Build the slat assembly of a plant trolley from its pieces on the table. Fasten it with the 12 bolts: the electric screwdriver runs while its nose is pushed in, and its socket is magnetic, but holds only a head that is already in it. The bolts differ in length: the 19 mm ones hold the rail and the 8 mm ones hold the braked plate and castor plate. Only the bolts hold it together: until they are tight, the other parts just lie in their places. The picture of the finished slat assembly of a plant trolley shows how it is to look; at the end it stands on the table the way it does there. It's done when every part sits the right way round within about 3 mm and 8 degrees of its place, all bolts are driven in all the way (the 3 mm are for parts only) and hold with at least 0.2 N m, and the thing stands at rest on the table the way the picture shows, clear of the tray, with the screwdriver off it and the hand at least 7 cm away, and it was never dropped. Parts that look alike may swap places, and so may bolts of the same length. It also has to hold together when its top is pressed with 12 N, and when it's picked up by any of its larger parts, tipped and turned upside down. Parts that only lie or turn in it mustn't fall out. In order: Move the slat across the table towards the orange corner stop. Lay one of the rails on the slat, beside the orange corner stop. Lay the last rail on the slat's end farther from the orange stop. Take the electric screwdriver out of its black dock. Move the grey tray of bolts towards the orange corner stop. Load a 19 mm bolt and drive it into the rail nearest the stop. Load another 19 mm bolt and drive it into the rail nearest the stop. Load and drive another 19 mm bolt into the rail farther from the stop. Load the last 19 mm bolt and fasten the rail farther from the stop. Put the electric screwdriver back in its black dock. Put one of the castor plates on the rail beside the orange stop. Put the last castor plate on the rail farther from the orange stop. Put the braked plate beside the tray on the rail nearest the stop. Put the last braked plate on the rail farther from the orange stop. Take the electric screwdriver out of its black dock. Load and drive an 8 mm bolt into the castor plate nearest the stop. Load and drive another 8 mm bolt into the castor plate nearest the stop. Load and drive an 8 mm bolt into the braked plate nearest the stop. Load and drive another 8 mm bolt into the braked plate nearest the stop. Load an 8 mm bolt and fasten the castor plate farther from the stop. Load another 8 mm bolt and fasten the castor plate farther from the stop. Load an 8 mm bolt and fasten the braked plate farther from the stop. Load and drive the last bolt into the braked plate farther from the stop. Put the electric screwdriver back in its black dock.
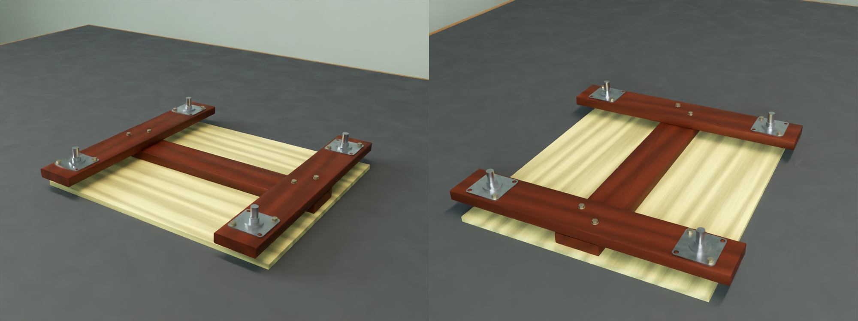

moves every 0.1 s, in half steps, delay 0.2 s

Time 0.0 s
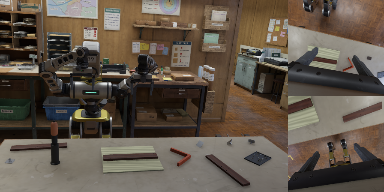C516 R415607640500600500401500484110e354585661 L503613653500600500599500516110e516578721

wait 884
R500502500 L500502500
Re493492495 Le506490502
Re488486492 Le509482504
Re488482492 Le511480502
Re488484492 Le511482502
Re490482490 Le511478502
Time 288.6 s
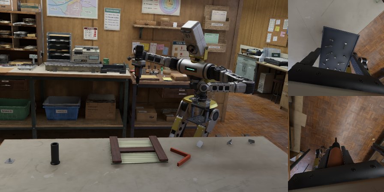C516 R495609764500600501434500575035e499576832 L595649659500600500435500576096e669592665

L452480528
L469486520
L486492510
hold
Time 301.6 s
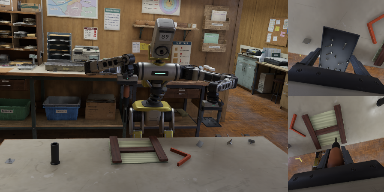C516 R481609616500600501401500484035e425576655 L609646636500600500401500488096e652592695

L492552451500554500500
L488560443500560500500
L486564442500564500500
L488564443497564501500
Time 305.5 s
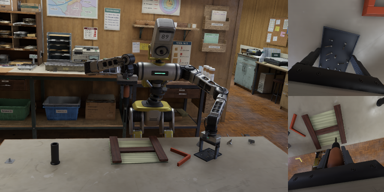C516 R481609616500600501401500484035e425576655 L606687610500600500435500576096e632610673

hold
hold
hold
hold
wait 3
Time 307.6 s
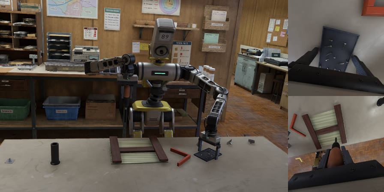C516 R482609616500600501401500484035e426576655 L605687610500600500436500576110e632610673

R586498527 L504448498500524500500
R593498530 L503446499500544500479
R599498529 L502444501500566500500
R602502524 L502448501500584500482
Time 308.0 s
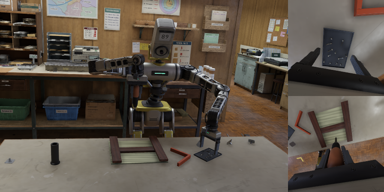C516 R497609621499600501401499484035e432574650 L606678610500600500446500584083e634606674

R602504521e579484466 L503452499500594500500
R601502523 L500452500502598501482
R600500524 L500452500500600500500
R598504526 L500454500500600500483
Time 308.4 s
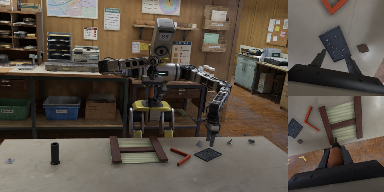C516 R519610626499600501401499484035e448571642 L606667610500600499506501600048e637600674

R592504524 L501454498500598500500
R581504524 L502450497501598498486
R560502519e556490499 L501454496501594498500
R541500514 L498458496500584500496
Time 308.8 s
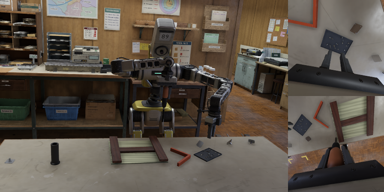C516 R539611631499600501401499484035e467569637 L606657610500600499571501570014e638596675

R523498506 L499470497500564500500
L501478498500542500500
L502490501502522501500
L500496500500508500500
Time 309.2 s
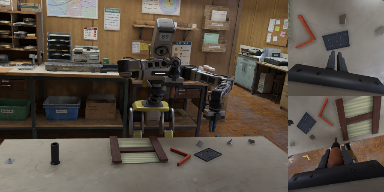C516 R547611634499600501401499484035e476568637 L606649609500600499597500522008e638592674

L500500500
hold
hold
hold
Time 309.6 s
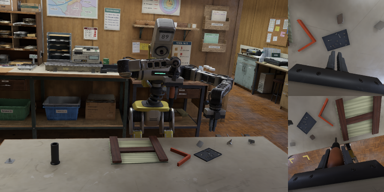C516 R547611634500600501401500484035e476568637 L606648609500600499599500516008e638591674

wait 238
L500502500500496500500
L500508500500486500500
L496518499500468500500
L491528499500450500500
L488538499502432501500
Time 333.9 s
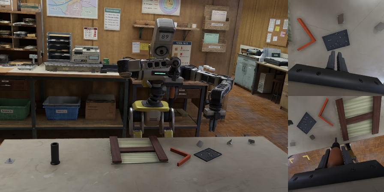C516 R547611634500600501401500484035e476568637 L606649609500600499598500521008e638592674

L488546499500418500500
L488548499500412500500
L487548501500410500500
L487546501500408500500e492516494
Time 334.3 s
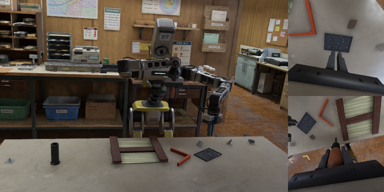C516 R547611634500600501401500484035e476568637 L604656609500600500577500563008e636595673

L488548499500408500500
L488548499500408500500
L489550502500408500500
L489548502498414499500
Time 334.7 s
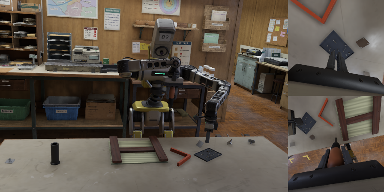C516 R547611634499600501401500484035e476568637 L602667608500600500521500598008e634600672

L491542499498424499500
L492532497499440502500
L496520499500458500500
L497512501500476500500
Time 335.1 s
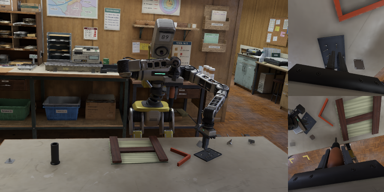C516 R547611634500600501401500484035e476568637 L599677609500600500459500591008e632605671

hold
hold
hold
hold
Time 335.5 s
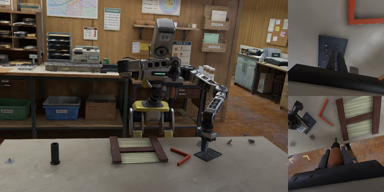C516 R547611634500600501401500484035e476568637 L599680608500600500441500581008e631607671

L500500500
hold
Le498510503
L497500501e496526509
Le494538513
Le491542513
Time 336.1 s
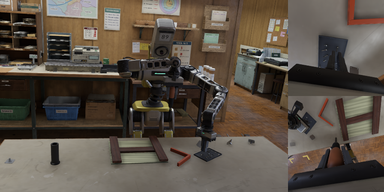C516 R547611634500600501401500484035e476568637 L599680608499600500442500581008e630608671

Le489542512
Le487542513
Le485540511
L500500500e480538511
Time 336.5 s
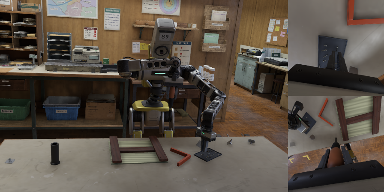C516 R547611634500600501401500484035e476568637 L598680608499600500441500581008e629616674

Le479540510
Le474538509
Le476534508
L500500500
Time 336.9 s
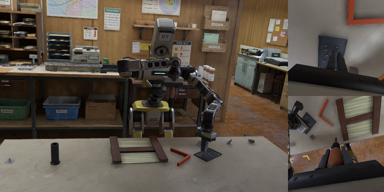C516 R547611634499600501401500484035e476568637 L599680608499600500441500581008e625625676

hold
hold
hold
hold
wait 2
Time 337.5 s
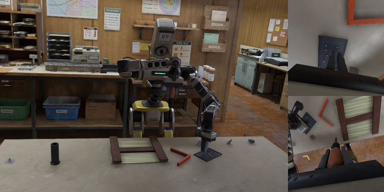C516 R547611634500600501401500484035e476568637 L599680608500600500442500581008e622629677

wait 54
L500506500
L499514502
L499522502500502500500
L497526501
L497524501
L497518501
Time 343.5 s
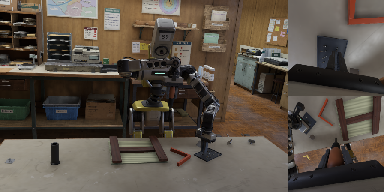C516 R547611634500600501401500484035e476568637 L598683609500600500442500581008e621630677

L498512499
L498508499
L498510499
hold
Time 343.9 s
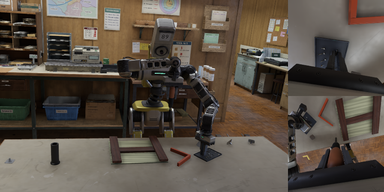C516 R547611634500600501401500484035e476568637 L598686609500600500442500582008e620631677

hold
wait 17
L498510499500500500492
hold
hold
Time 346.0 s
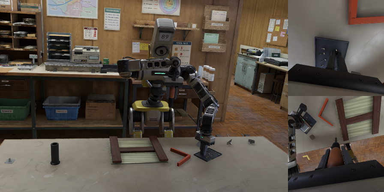C516 R547611634500600501401500484035e476568637 L598686609500600500442500581008e620631677

R499502497501500496500 L499506502
R495508497501500491500 L499500502
R487518494504500481500 L492488509498504506500
R480530494504500469500 L478474514495508514500
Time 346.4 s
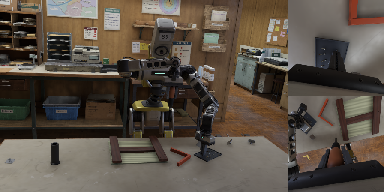C516 R547611634501600501401501484035e475568637 L598686608500600500442500581002e620630677

R473542494505500457500 L460462526491514523500e522516535
R468548490505500450500 L442458538486520534500
R465546491505500450500 L430458549483524542500
R468536493504500455500 L420458554481526550500
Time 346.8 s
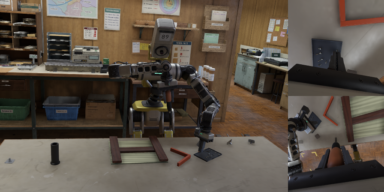C516 R543618632522597503404523484035e460577637 L593681611490599496447498585002e623632681

R476526493504500466500 L415460558481528552500
R485518494503500478500 L412460561480530554500
R492510497501500488500 L419460558482528551500
R498504499501500496500 L429464551484526545500
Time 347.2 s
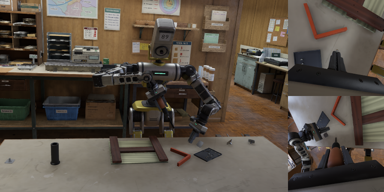C516 R536626630553585506416553486035e439592644 L577672623456589488465495594002e629638694

L444472539488520535500e486524534
R500498500 L463482526491512523500
L481492514495506514500
L492498504
